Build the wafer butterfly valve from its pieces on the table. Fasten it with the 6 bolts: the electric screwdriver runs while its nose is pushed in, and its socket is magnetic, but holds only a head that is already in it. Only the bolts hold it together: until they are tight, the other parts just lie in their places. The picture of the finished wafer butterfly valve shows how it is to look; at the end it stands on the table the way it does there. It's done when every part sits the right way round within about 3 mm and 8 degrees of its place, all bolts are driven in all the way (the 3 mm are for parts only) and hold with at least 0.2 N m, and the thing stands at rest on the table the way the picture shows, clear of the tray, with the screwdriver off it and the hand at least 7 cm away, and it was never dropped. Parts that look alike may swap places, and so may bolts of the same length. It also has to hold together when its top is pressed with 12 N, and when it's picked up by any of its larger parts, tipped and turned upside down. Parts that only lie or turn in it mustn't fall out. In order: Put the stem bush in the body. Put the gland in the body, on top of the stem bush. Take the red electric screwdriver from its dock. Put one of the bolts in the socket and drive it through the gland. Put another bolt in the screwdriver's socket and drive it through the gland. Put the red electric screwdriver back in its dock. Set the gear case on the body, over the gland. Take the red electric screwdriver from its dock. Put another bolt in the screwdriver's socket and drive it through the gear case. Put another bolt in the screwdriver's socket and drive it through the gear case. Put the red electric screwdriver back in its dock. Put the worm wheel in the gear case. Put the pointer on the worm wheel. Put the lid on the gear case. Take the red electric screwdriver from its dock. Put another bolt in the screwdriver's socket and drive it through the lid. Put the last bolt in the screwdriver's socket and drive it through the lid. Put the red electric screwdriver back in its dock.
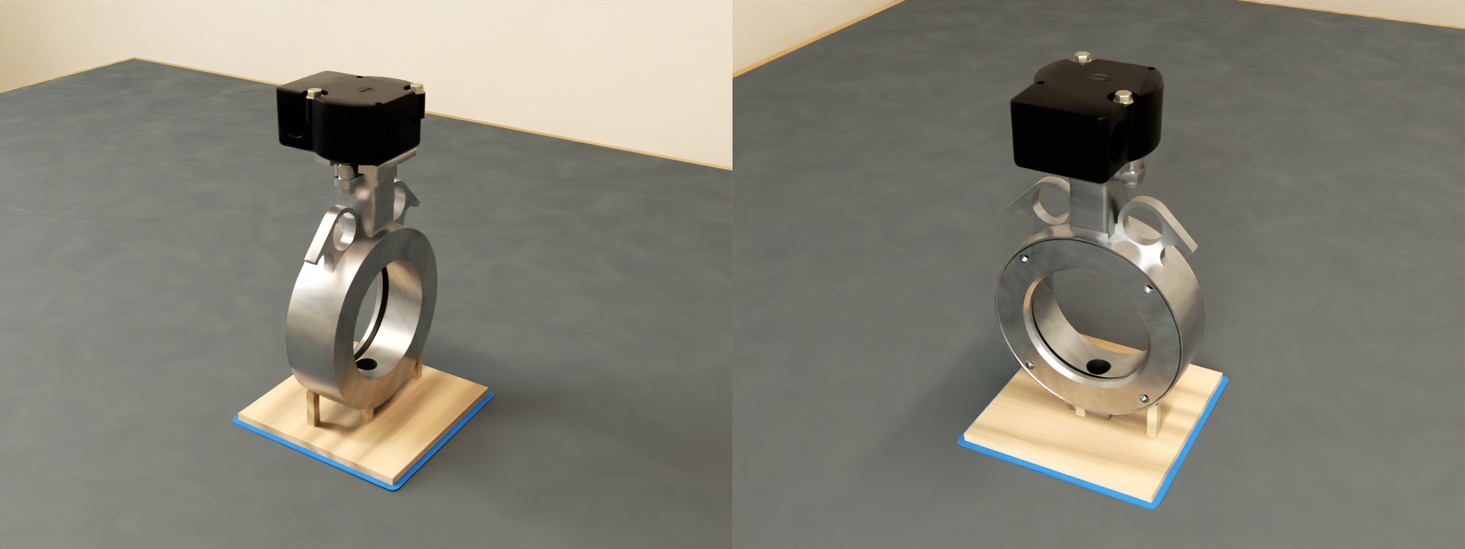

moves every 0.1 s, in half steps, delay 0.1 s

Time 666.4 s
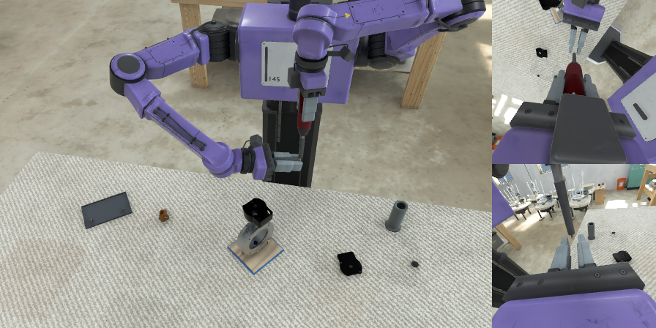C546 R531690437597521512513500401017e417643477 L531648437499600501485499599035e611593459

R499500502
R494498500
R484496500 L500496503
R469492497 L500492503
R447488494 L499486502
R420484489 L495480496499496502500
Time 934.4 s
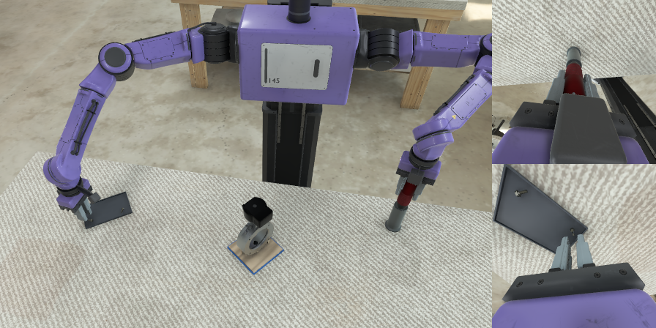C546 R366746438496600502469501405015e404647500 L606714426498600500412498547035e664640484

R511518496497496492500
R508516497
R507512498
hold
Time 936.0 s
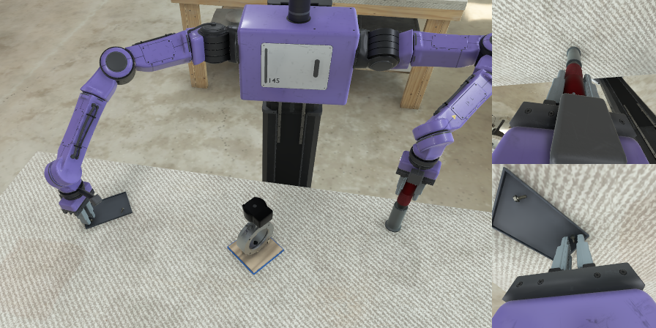C546 R368749438500600500471500404015e404649498 L606714426498600500412498547035e664640484

R502504501
R503504500
R501504498
R501504498
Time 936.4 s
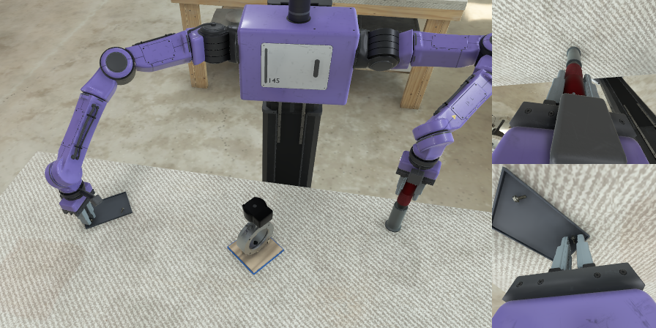C546 R368750438500600500471500404015e404649498 L606714426498600500412498547035e664640484

R500504500
R500498500 L500500500500500500500
hold
hold
hold
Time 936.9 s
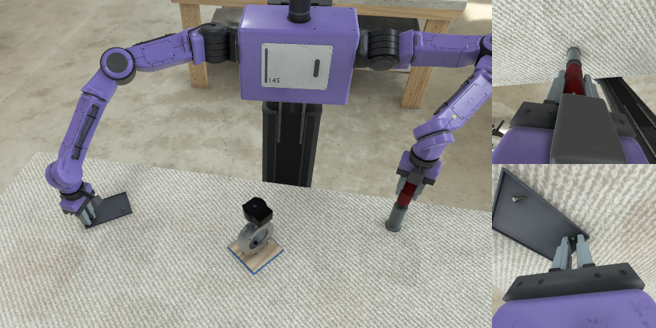C546 R368750438500600500471500404015e405650498 L606714426498600500412498547035e664640484

hold
hold
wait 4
R500500500500500500497
hold
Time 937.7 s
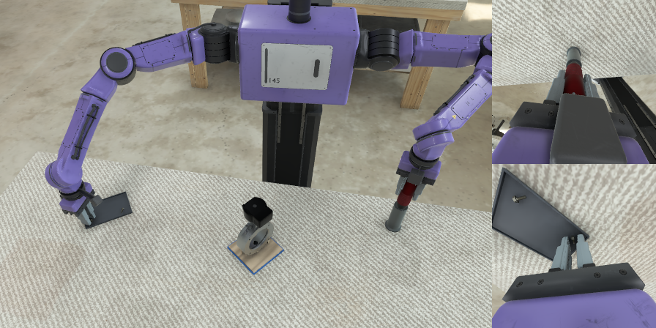C546 R368750438500600500471500404015e405650498 L606714426498600500412498547035e664640484

R500500500500498500497
hold
R500500500500500500497
R500500500500500500500
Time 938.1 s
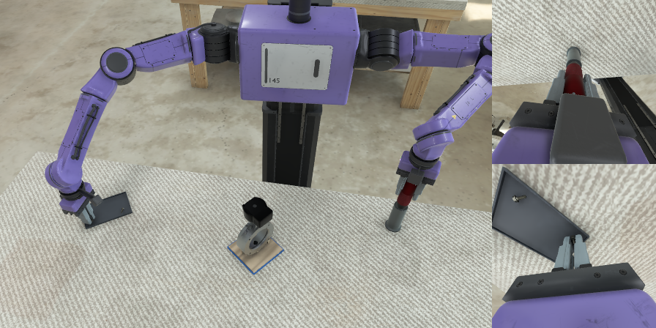C546 R368750438500600500472500404008e405650498 L606714426498600500412498547035e664640484

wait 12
R503500500
R506500502
R510498503
R516498506
R522498505
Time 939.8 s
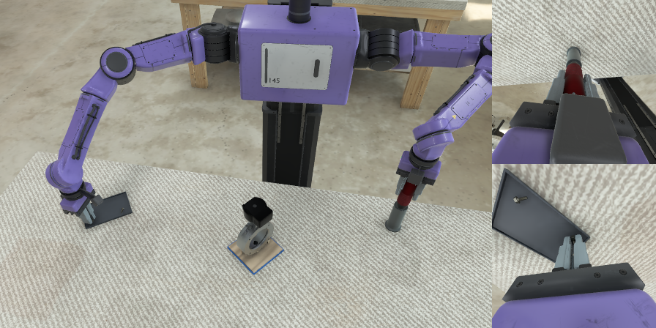C546 R369750438500600500472500404008e404649499 L606714426498600500412498547035e664640484

R526498506
R526498506
R523500507
R517500504
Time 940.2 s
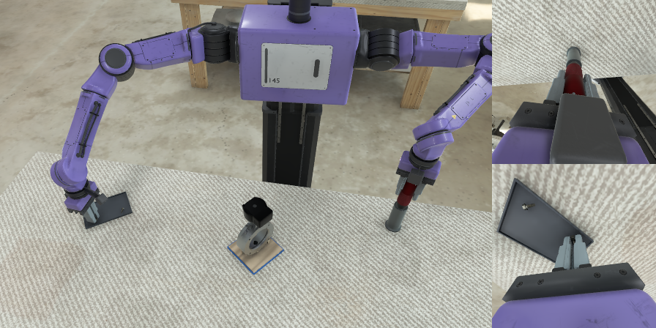C546 R372750439500600500472500404008e404648501 L606714426498600500412498547035e664640484

R513500503
hold
R503500503500500500508
hold
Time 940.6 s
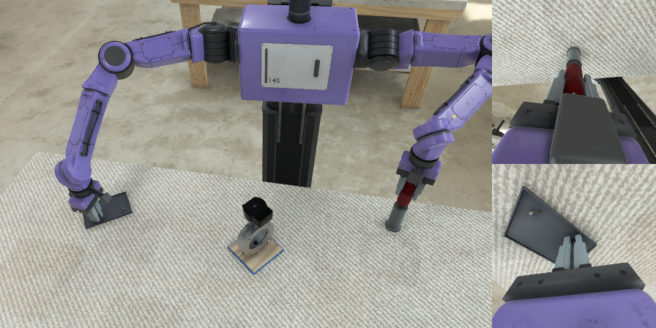C546 R374750439500600500472500404008e403647502 L606714426498600500412498547035e664640484

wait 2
R500498500
R500496500
R499492502
R496486502502500501500
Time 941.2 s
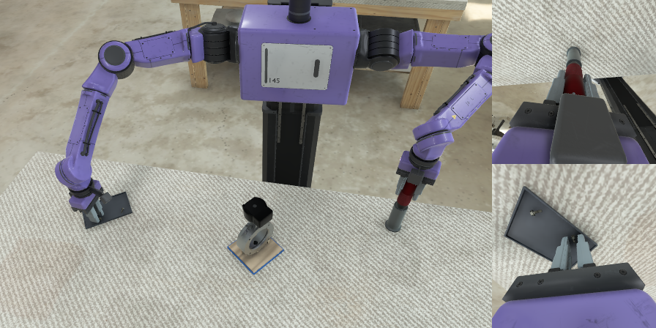C546 R374749440500600500472500404016e403647503 L606714426498600500412498547035e664640484

R496480502502500504497
R493478502503500505500
R492478501502500507497
R490482502502500507500
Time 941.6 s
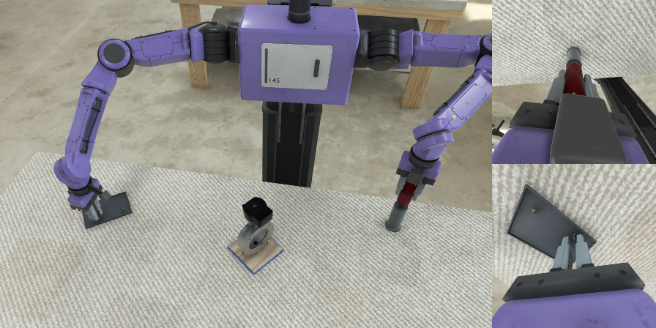C546 R374747440499600501472500404013e403646504 L606714426498600500412498547035e664640484

hold
R496494502502500504500
hold
hold
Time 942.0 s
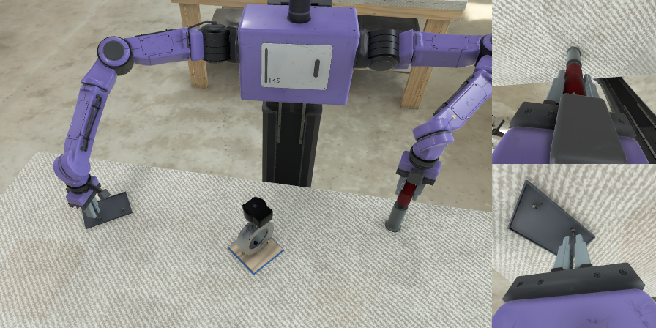C546 R372745440496600502472500404010e403645505 L606714426498600500412498547035e664640484

hold
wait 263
R500504500
R500508500
R501514498
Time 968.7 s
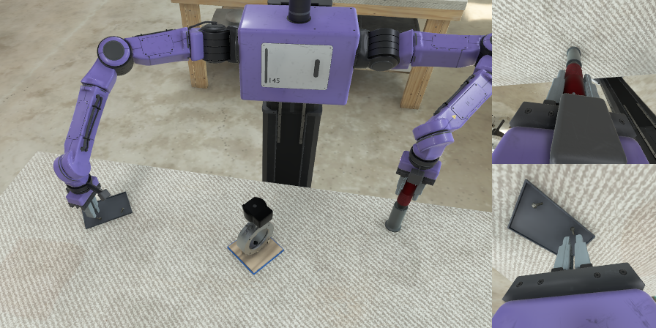C546 R372745440495600502472501404010e403645504 L606714426498600500412498547035e664640484

R501520498
R504524498
R503524500
R500522500
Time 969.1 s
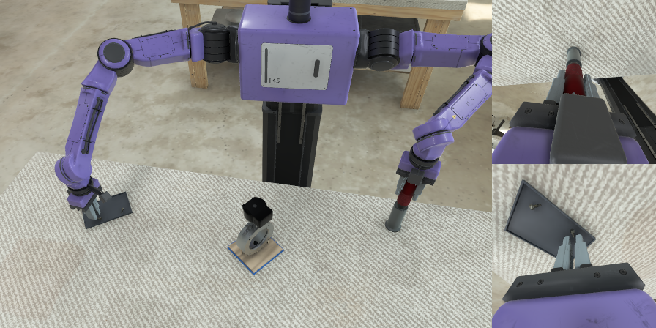C546 R373747440495600502472501404010e403646503 L606714426498600500412498547035e664640484

R500516500
R500510500
R500506500
hold
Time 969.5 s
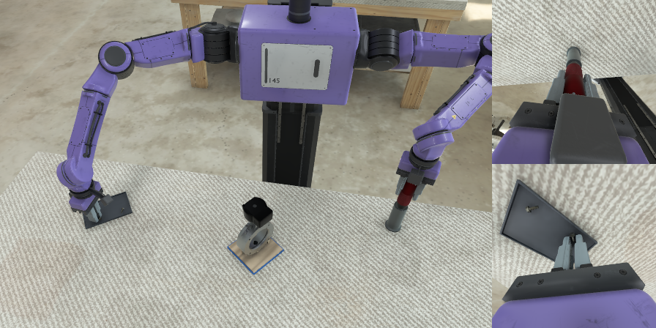C546 R373750440495600502472501404010e404647501 L606714426498600500412498547035e664640484

hold
hold
R500500500500500500490
hold
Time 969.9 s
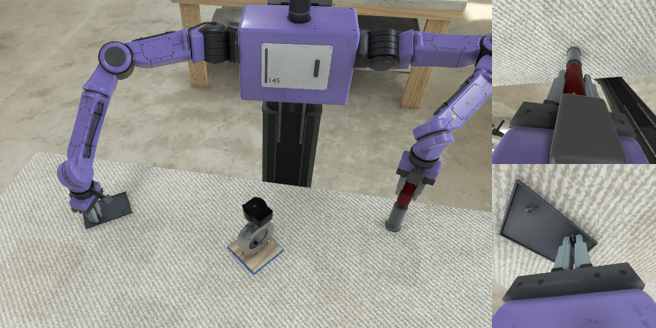C546 R373751440495600502472501404010e404647501 L606714426498600500412498547035e664640484

hold
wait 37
R500498500
R500492500 L500494500
R502482501 L500484500
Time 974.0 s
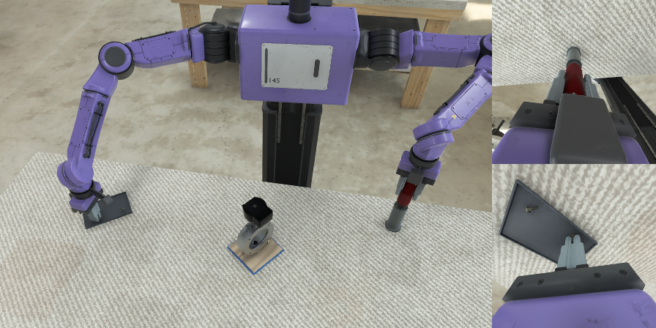C546 R373751440495600502472501404002e404647501 L606714426498600500412498547035e664640484

R502466501 L500466500
R506448500500498497500 L500444500
R520436498501498493500e490486539 L500424500e505510512
R541430498502496489500 L502412501
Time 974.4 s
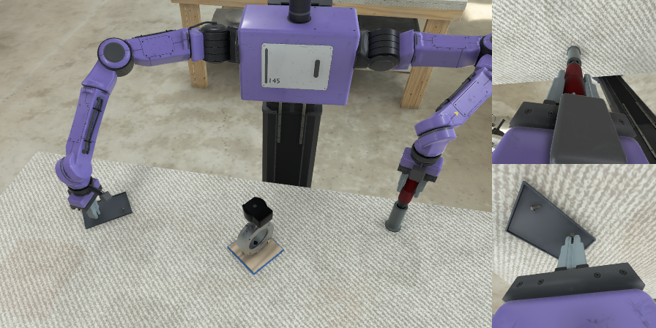C546 R373746440495600502472501404002e403645503 L606709426498600500412498547035e664640485

R572434499501494480500 L500406500
R599440501502492473500 L497404500e500494503
R622444502503490466500 L487404502
R636448501504490461500 L476406506498498499500e492470485
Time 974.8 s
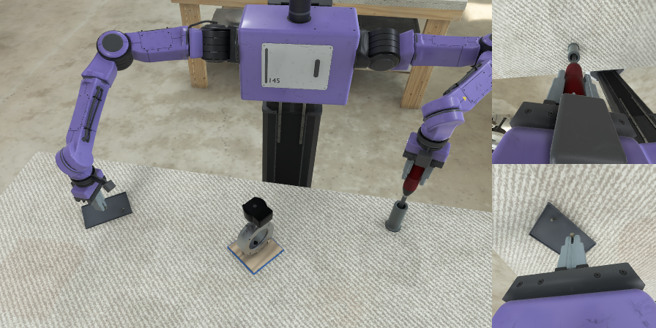C546 R383736440505600502475503403002e401644510 L606696426498600500412498547035e664641487

R644450497504488459500e498494514 L453408509
R649450495504488456500 L430412511500496500500
R653454497504488456500 L405418513500494500500
R653452497502490454500 L388420514500492500500
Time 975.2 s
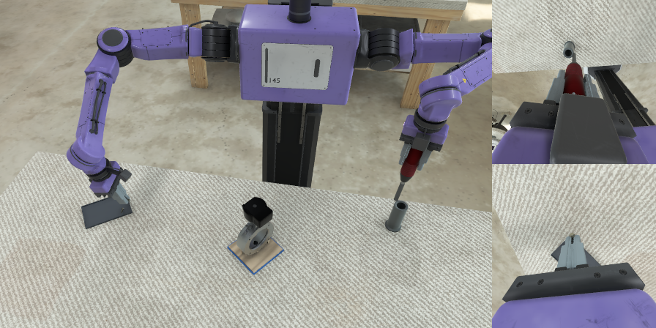C546 R404729439524597505482509402002e401643513 L599683428498600500411499546035e663635484

R656450499501490456500 L377422518500492500500
R656448499501490456500 L374424521500492500500
R657448498501490456500 L372424520499492502500
R656448496499490455500 L372426517499490502500
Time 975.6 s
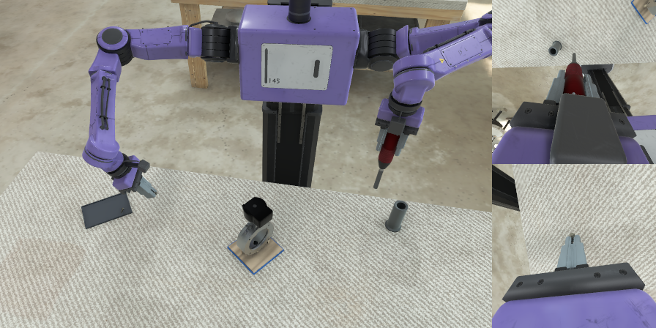C546 R429720439546588508491513401002e401642513 L579670430499600500409499542035e650613475

R654450495499490455500e504496477 L371424513500490503500e401408465
R654450495498490456500 L370424510500490503500
R651450495498492456500 L369424514500492503500
R651448495496492455500 L369424517499492502500e391430480
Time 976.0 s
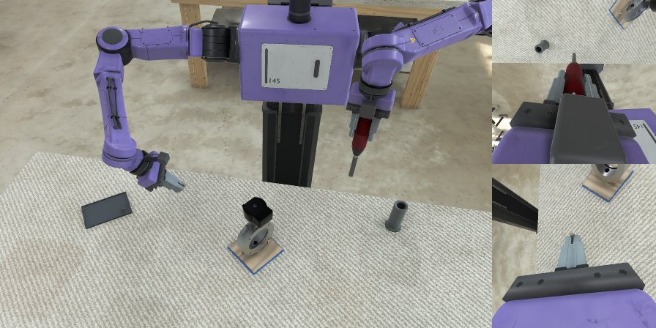C546 R449714438562578510498514401002e401641511 L563661432499600500407499538035e640603471

R649446495496494455500 L370426520499492502500
R649446498496494455500 L371426519499492502500
R647446497495494454500e511504459 L378432517500492500500
R649446495495494454500 L390436514500492500500
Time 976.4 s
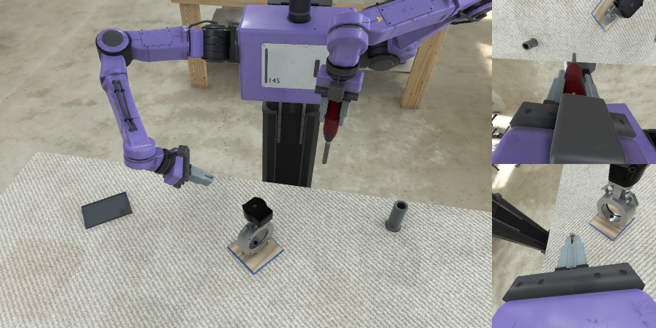C546 R471706437577563511505512401002e403640506 L544650434499600500406499534035e623593468

R649446495494496455500 L414450508
R649444495494496455500 L439462506499496502500e446482499
R649444495494498455500e521518442 L466476503
R649444495495498456500 L483486501
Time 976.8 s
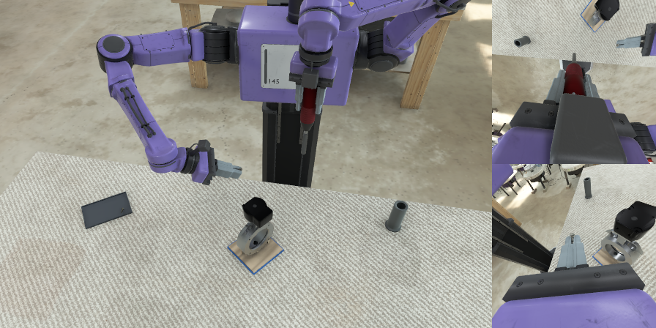C546 R492698437589545513510507401002e405640498 L531643436499600500405499531035e609588469

R644448494494498458500 L494494500
R640454496496498462500
R628462499495500469500
R614468502497500476500
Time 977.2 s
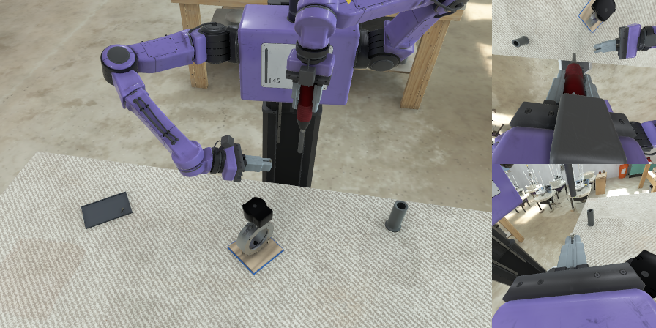C546 R515690436596525514513502401002e410644486 L530642436499600499405499531035e608587468

R594476504e528522455
R577484505
R557492504
R541498504
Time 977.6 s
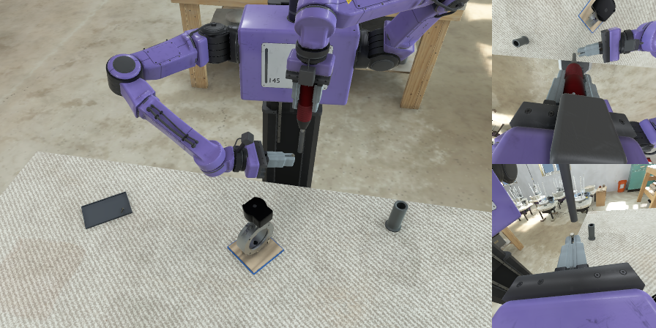C546 R527687437597519513514500401002e414646481 L530642436499600499405499531035e608587468

hold
hold
hold
hold
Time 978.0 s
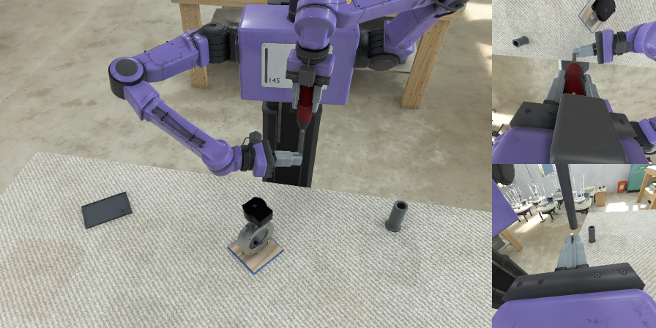C546 R531687437597519513513500401002e416647478 L530642436499600499405499531035e608587468

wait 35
L502498501
L503502505
L505508507
L507512511
L507514511
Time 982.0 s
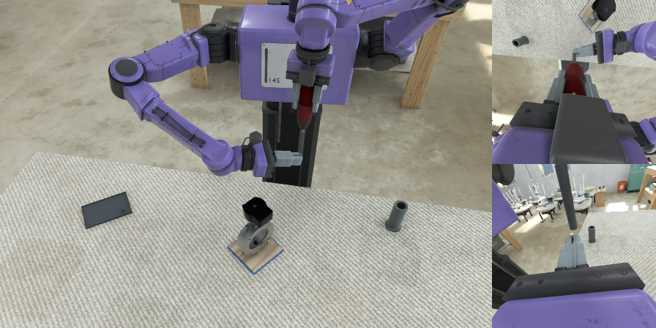C546 R531687437597519513513500401002e416647478 L530643436499600499405499531035e608587468

R502498501 L503512508
L502508504
L500504503
hold
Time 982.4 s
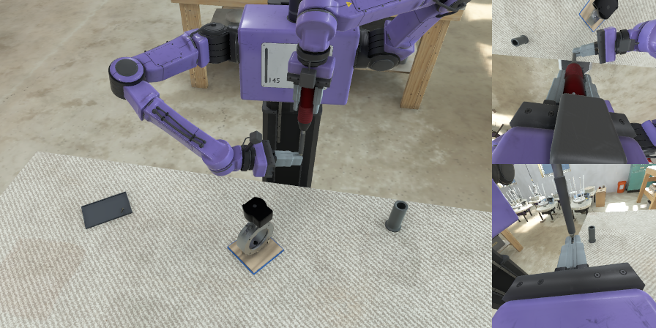C546 R531687437597519513513500401002e416647478 L531645437499600499405499531035e609587468

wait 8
L502498501
L502500501
hold
L503502500
L503502500
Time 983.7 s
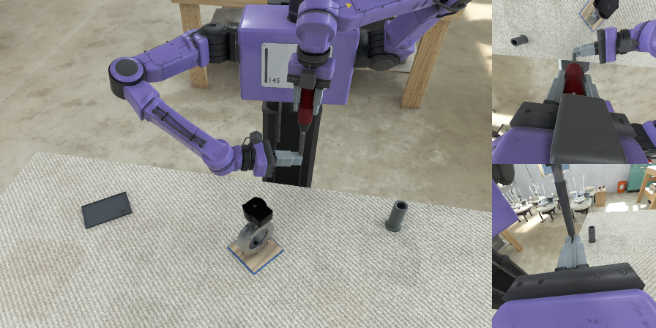C546 R531687437597519513513500401002e416647478 L531645437499600499405499531035e609587468

L503504500
L502504501
L502504501
L500498500
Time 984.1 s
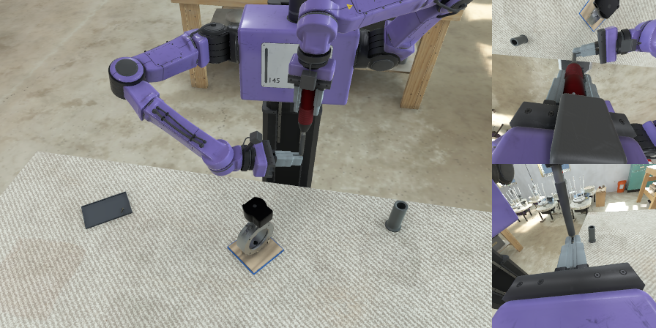C546 R531687437597519513513500401002e416647478 L531646437498600500405499531035e610587468

L500496500500500500500
hold
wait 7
L500500500500502500500
L499500502500510500500
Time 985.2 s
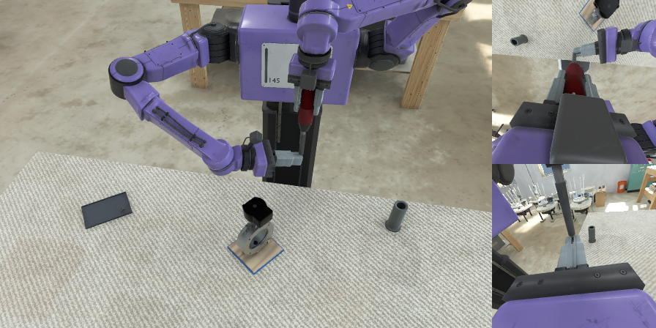C546 R531687437597519513513500401002e416647478 L531646437498600500405499531035e610587468

L497502500500522497500
L497502500500536497500
L498502499500546500500
R500498500 L500502500500552500500
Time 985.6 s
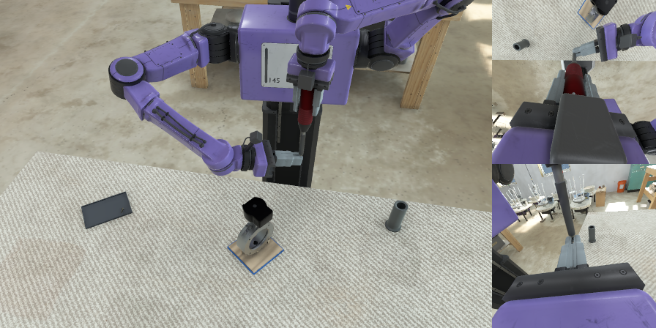C546 R531687437597519513513500401002e416647478 L531646437499600500409499541035e609588467

L502502501500556500500e511522472
L502502501500556500500
L502502501500558500500
L500500500500558500500
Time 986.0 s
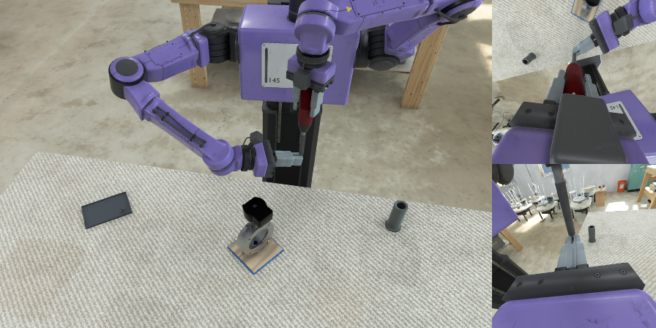C546 R531687437597519513513500401002e416647478 L531646437499600500424499565035e610591464

L500500500500558500500
L500500500500558500500
L502502501500556500500e505526475
L502502501500556500500
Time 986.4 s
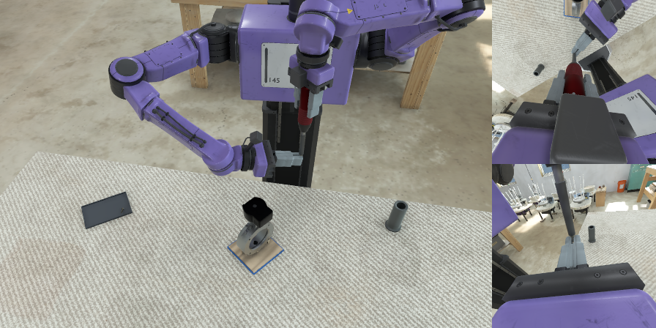C546 R531687437597519513513500401002e416647478 L531646437499600500449499586035e612594460

L502502501500556500500
L502500501500556500500
L502500501498552499500
L500498503500538497500
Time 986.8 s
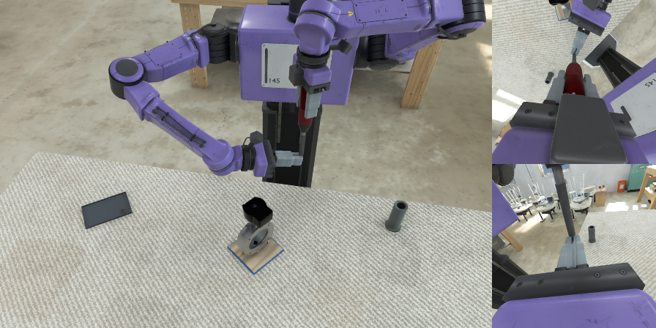C546 R531687437597519513513500401002e416647478 L531646437499600500472499596035e612597457

hold
L500498500
hold
hold
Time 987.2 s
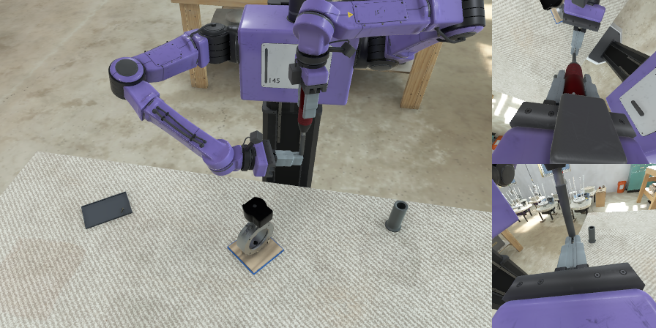C546 R531687437597519513513500401002e416647478 L531646437499600500485500599035e612599456

L502498501
hold
hold
hold
hold
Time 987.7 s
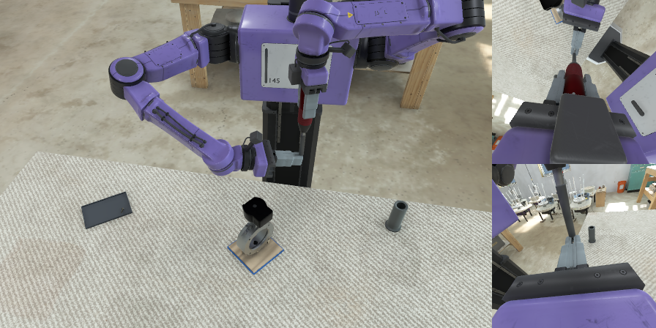C546 R531687437597519513513500401002e416647478 L531646437499600500485500599035e612599456

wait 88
R499500502500500500515
hold
hold
hold
